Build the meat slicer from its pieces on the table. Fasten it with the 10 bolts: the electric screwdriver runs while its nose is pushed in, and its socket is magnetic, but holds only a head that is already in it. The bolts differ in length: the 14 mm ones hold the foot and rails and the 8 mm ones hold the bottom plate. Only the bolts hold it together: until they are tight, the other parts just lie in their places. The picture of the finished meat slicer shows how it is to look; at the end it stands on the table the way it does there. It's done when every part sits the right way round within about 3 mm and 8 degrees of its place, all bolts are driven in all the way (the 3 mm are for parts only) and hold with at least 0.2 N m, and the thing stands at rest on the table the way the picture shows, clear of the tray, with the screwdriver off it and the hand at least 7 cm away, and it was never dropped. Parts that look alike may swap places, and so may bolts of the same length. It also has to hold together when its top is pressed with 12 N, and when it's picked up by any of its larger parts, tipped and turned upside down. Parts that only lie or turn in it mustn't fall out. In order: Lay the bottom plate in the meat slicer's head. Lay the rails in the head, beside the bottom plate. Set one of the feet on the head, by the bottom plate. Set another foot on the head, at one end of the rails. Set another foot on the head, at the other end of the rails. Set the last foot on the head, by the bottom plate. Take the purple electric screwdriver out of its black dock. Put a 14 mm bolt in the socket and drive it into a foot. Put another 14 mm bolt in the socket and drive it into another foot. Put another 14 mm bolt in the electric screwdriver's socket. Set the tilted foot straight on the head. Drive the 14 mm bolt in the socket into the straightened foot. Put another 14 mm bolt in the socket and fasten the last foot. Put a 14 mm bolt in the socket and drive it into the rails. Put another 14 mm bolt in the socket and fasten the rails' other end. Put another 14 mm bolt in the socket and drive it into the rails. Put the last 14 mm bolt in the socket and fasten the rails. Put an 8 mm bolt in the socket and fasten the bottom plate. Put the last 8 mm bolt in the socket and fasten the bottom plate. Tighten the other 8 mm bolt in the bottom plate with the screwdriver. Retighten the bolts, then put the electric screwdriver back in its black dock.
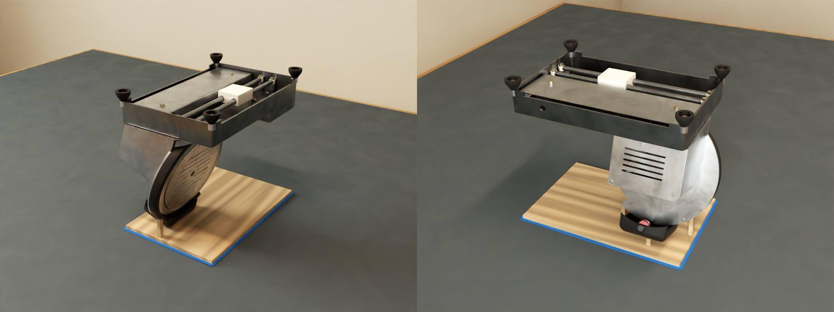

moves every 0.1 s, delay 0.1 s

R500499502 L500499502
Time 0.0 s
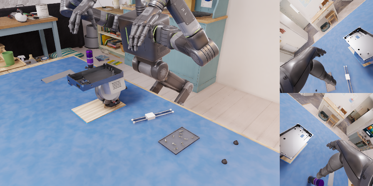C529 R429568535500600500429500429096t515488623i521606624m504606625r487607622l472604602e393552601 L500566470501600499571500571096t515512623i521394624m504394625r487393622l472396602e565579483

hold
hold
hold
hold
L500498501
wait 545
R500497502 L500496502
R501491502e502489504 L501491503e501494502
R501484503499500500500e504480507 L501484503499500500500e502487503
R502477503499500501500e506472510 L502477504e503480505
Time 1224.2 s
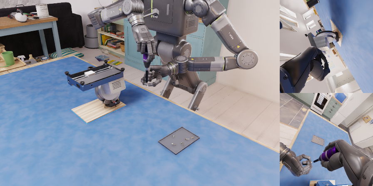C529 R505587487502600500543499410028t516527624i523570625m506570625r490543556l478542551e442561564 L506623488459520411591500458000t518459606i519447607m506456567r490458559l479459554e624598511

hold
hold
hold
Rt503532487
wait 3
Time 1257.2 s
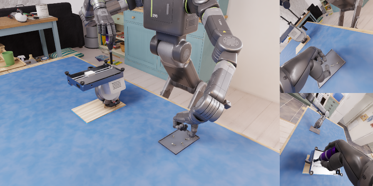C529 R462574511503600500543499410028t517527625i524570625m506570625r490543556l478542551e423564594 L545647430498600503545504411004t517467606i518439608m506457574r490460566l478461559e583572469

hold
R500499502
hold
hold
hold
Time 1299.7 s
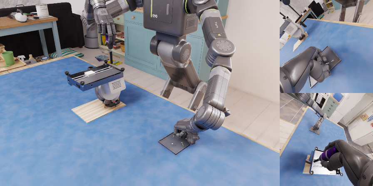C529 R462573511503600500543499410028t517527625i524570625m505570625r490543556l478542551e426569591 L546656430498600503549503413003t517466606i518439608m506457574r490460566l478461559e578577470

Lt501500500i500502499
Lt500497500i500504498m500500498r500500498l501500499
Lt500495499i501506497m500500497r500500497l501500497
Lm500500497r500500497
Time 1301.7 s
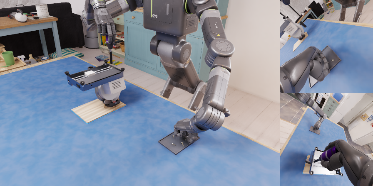C529 R462573511503600500543499410028t517527625i523571625m505570625r490543556l478542551e426569591 L546656430498600503549504413000t518460605i519447607m506455563r490458556l478458551e577577470

Rm501483493 Lm500501503
hold
L500499502
L500497502
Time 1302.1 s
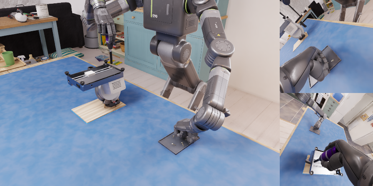C529 R462573511503600500543499410028t516527625i523570625m506570625r490543556l478542551e426569591 L546656430498600503549504413000t517460605i519447607m506456565r490458558l479459553e577577470

L501494502
Rt503532487 L501489502
L501483502t500498500i500501500
L500481502m500500501r500500501
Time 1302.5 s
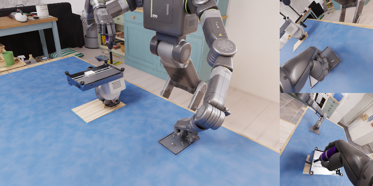C529 R462573511503600501543499410028t516527625i523570625m506570625r490543556l478542551e426569591 L546654430498600503549504413000t517460605i519447607m506456565r490458558l479459553e580576470

L501482502i500502499l500501501
L500487502
Lt501498499m500500501
Rt502532488
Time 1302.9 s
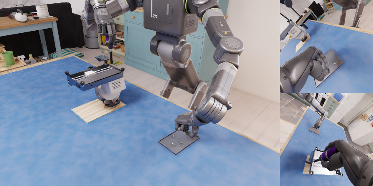C529 R462573511503600500543499410028t516527624i523571625m506570625r490543556l478542551e426569591 L546648431498600503549504413000t517460606i519447608m506456566r490458559l478460554e586574470

Lr500501500
hold
Lt500498499
hold
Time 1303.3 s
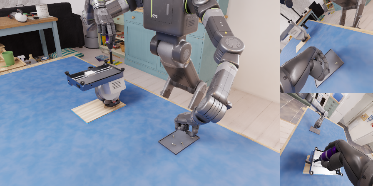C529 R462573511503600501543499410028t516527625i523570625m506570625r490543556l478542551e426569591 L546648431498600503549504413000t518460606i519447607m507456567r490459559l478460554e586574470

hold
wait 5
Rt503532488
hold
hold
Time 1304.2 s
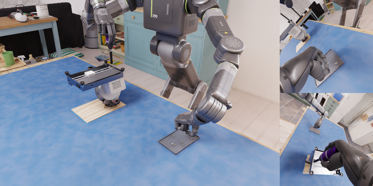C529 R462573511503600500543499410028t516527625i523570625m506570625r490543556l478542551e426569591 L546648431498600503549504413000t518460606i519447607m507456567r490459559l478460554e586574470

hold
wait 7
R501497501499500499500 L499497502499500499500
R505496500499500497500 L495494506496499499500e516493500
R509493500498499495500 L491490511492498498500
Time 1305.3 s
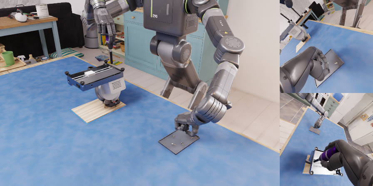C529 R462573511504600500543499410028t517527625i523571625m506570625r490543556l478542551e426569591 L546648431498600503549503413000t518460606i519447607m507456567r490459559l478460554e586574470

R514490499497499493500 L486486518487497498500
R518488498496499491500 L481483522484496498500
R520487497496499489500 L475479526480495499500
R521485497495500488500i499483495 L470478530476495500500
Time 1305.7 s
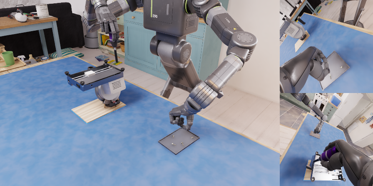C529 R468571509513599497543492410028t517527625i523571625m506570625r490543556l478542551e427571590 L541644435502599486552488416000t518460606i519447607m507456567r490459559l478460554e599568471

R519484496494501489500 L465479533473494503500
R517484497494502491500 L462483535471492508500
R513486497495503494500 L463487534472492512500
R510489496497504498500 L466491532475493516500
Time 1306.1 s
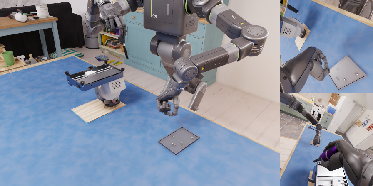C529 R476565507527596490540479411028t517527625i524570625m507570625r490543556l478542551e430574588 L528636446502588452560461430000t518459606i519447607m507456567r490459559l478460554e608563472

R509492494498505502500 L470495529477493518500
R511497491500504505500 L474496530479494521500
R515503489501503507500 L477496532481495523500e508536521
R522508485503502509500 L482495535483497525500e513544531
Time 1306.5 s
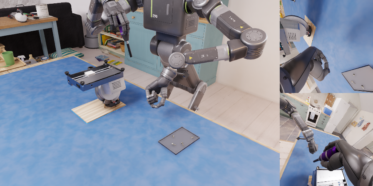C529 R480563504525596486536477409028t517527625i525570625m507570625r490543556l478542551e431573585 L515633457489567426576457450000t518459606i519447607m507456567r490459559l478460554e610569475

R528512482504500510500 L486493538484498526500
R535516479505498510500 L491489540485500526500
R540519476505497510500 L494486543487501525500
R539521478505497509500 L497485541489502522500
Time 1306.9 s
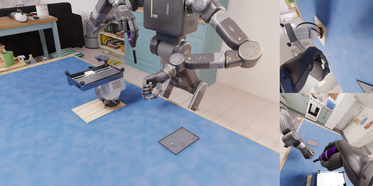C529 R490568497513599491538487408028t517527625i525570625m507570625r490543556l478542551e437569574 L507630471472543414589477460000t518459606i519447607m507456567r490459559l478460554e615585488

R534521481504497507500 L499486537491502519500
R524522487503498505500e513492485 L500489529493502514500
R513522492t503532488 L500493520496501509500
R505521497500499501500e500502500 L499496511497501505500
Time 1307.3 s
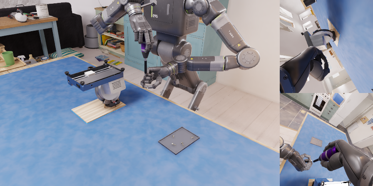C529 R504578489503600498542497409028t517527625i525570625m507570625r490543556l478542551e446566563 L506624485460524411591497458000t518459606i519447607m507456567r490459559l478460554e621594502

R501519500
R500514501500500500500
R500509501
R500504501 L500499500500500500500
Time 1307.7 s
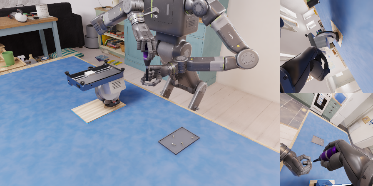C529 R505586488502600499543498410028t517527625i525570625m507570625r490543556l478542551e446568564 L506622488458520411591500458000t518459606i519447607m507456567r490459559l478460554e622596505

R499500501
hold
Ri497483495
hold
hold
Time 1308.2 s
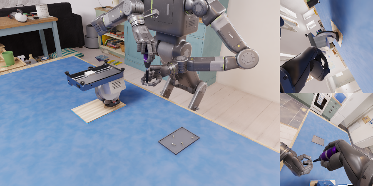C529 R505587488502600499543498410028t517527625i524570625m507570625r490543556l478542551e446569564 L506622488458520411591500458000t518459606i519447607m507456567r490459559l478460554e622595505

Lt499498499
hold
hold
Rt503532488
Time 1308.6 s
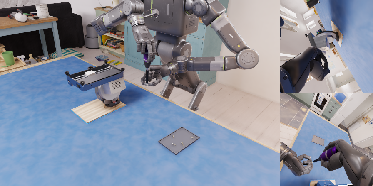C529 R505587488502600499543498410028t517527625i524570625m507570625r490543556l478542551e446569564 L506622488458520411591500458000t517459605i519447607m507456567r490459559l478460554e622595505

hold
Li501503498
hold
hold
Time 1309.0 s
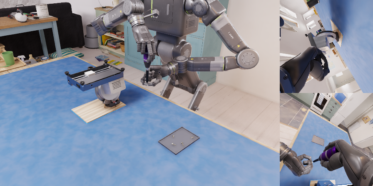C529 R505587488502600499543498410028t518527625i524570625m507570625r490543556l478542551e446569564 L506622488458520411591500458000t517459605i519447607m507456567r490459559l478460554e622595505

hold
hold
Lt501499500
hold
hold
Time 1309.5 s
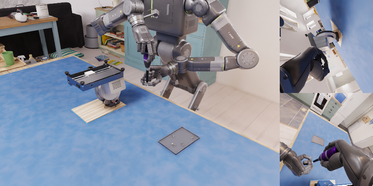C529 R505587488502600499543498410028t518527625i524570625m507570625r490543556l478542551e446569564 L506622488458520411591500458000t517459605i519447607m506456567r490459559l478460554e622595505

Lt500498499
Li500502499
hold
hold
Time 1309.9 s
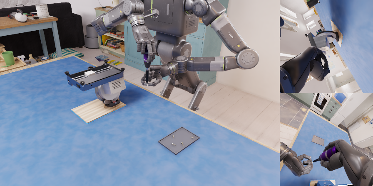C529 R505587488502600499543498410028t518527625i524570625m507570625r490543556l478542551e446569564 L506622488458520411591500458000t517459606i519447607m506456567r490459559l478460554e622595505

hold
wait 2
Lt501498499
hold
hold
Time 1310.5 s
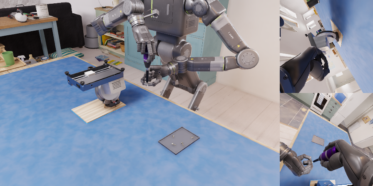C529 R505587488502600499543498410028t518527625i524570625m507570625r490543556l478542551e446569564 L506622488458520411591500458000t517459606i519447608m506456567r490459559l478460554e622595505

hold
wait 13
Rt502532488
R499498502500497500500
R500499504499491500500
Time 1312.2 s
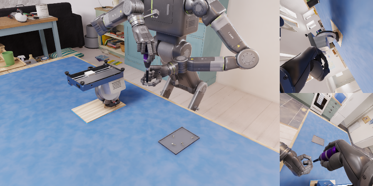C529 R505587488502600499543498410028t518527625i524570625m507570625r490543556l478542551e446569564 L506622488458520411591500458000t517459606i519447608m506456567r490459559l478460554e622595505

R500500505499485500500
R500501505499482500500
R500500504500482500500
R500500503500482500500
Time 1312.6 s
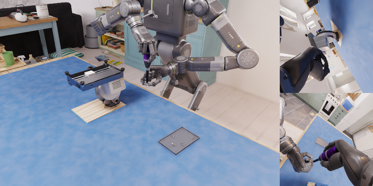C529 R506588489502600498560498420028t518527625i524570625m507570625r490543556l478542551e445569565 L506622488458520411591500458000t517459606i519447608m506456567r490459559l478460554e622595505

R500500502500482500500
R499501501500482500500
R499500502500485500500
R499500502500491500500
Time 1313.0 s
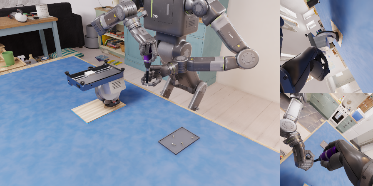C529 R506589489502600499578498437028t518527625i524570625m507570625r490543556l478542551e446569564 L506622488458520411591500458000t517459606i519447608m506456567r490459559l478460554e622595505

R499499503
R499499502
R498498501
R499498499
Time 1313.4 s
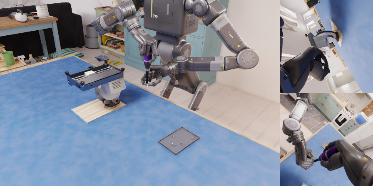C529 R505589490502600499581498442028t518527625i524570625m507570625r490543556l478542551e446569564 L506623488458520411591500458000t517459606i519447608m506456567r490459559l478460554e622595505

R500498499500499500500
R501499499500496500500
R501499500
R501498501499504500500
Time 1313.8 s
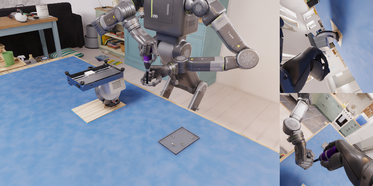C529 R506589489502600499583498444028t518527625i524570625m507570625r490543556l478542551e446569563 L506623488458520411591500458000t518459606i519447608m506456567r490459559l478460554e622595505

R501498503499507499500
R500498504500499499500
R499499503500489500500
R498499502500484500500
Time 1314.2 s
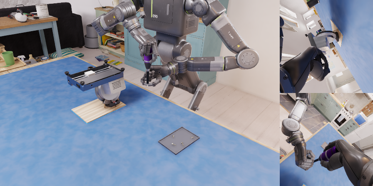C529 R506589490502600499582497443028t518527625i524570625m507570625r490543556l478542551e446569564 L506622488458520411591500458000t518459606i519447608m506456567r490459559l478460554e622595505

R498499501500484500500
R497498500500486500500
R498498499500492500500
R499498499500504500500t501532488
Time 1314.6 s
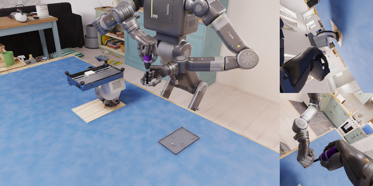C529 R505590490503600499592497461028t518527625i524570625m507570625r490543556l478542551e448568562 L506623488458520411591500458000t518459606i519447608m506456567r490459559l478460554e622595505

R500498500500514500500
R501499501500519500500
R501499502500520500500
R501498502500520500500
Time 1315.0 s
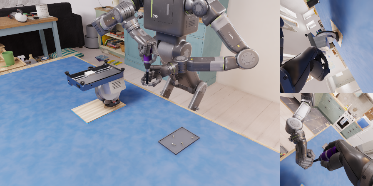C529 R506590489502600499583497445028t517527625i524570625m507570625r490543556l478542551e447569563 L506623488458520411591500458000t518459606i519447608m506456567r490459559l478460554e622595505

R500498502500520500500
R500499501500518500500
R500499501499511500500t502532488 Li501503498
R500498500499497500500
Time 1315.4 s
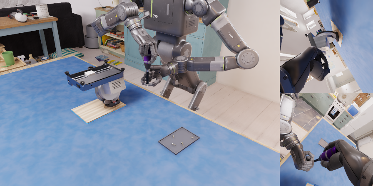C529 R506590490502600499566498425028t517527625i524570625m507570625r490543556l478542551e445570565 L506622488458520411591500458000t518459606i519447608m506456567r490459559l478460554e622595505

R500498501500486500500 Li500503498
R500498501500481500500
R499498502500480500500
R499498502500479500500
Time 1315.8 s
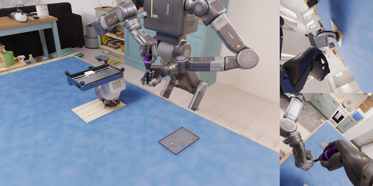C529 R506590490502600499578497438028t517527625i524570625m507570625r490543556l478542551e446570565 L506623488458520411591500458000t518459606i519447607m507456567r490459559l478460554e622595505

R498499502500480500500
R498499501500484500500
hold
R499498500500505500500
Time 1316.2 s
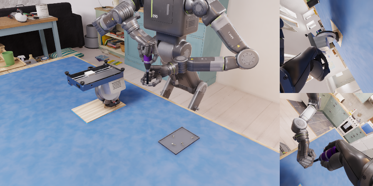C529 R506590490503600499591497459028t517527625i524570625m507570625r490543556l478542551e448568562 L506623488458520411591500458000t518459606i519447607m507456567r490459559l478460554e622595505

R500498501500513500500
R500499502500511500500
hold
R500499501 Lt499498499
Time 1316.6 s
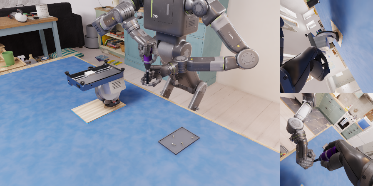C529 R506590490503600499586497449028t517527625i524570625m507570625r490543556l478542551e447569563 L506623488458520411591500458000t518459606i519447607m507456567r490459559l478460554e622595505

hold
hold
hold
Re519522498
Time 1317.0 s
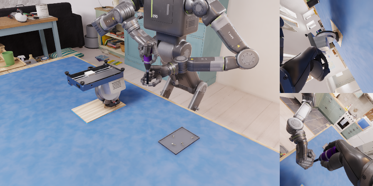C529 R506590489503600499586497449028t517527625i524570625m507570625r490543556l478542551e447569563 L506623488458520411591500458000t518459606i519447607m507456567r490459559l478460554e622595505

hold
hold
Rt503532488
hold
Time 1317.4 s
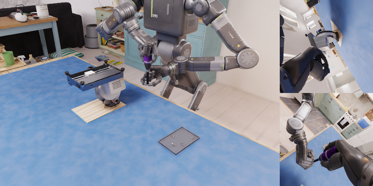C529 R506590490503600499586497449028t517527625i524570625m507570625r490543556l478542551e452575563 L506623488458520411591500458000t517459606i519447607m507456567r490459559l478460554e622595505

L499500501
L499501501
L500503501
L500504501
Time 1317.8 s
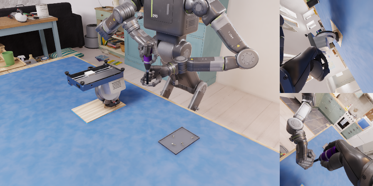C529 R506590490503600499586497449028t518527625i524570625m507570625r490543556l478542551e452575563 L506623488458520411591500458000t517459606i519447607m507456567r490459559l478460554e622595506

L500505501
Rt502532488 L500506501t501498499
L500506502
L500506502
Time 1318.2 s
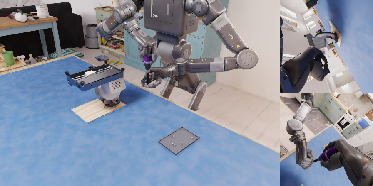C529 R506591490503600499586497449028t518527625i524570625m507570625r490543556l478542551e452575563 L506625488458520411591500458000t517460606i519447608m507456567r490459559l478460554e622596507

Rm499484493 L501504504i500502499
L502503505
L499499501
Li500501500
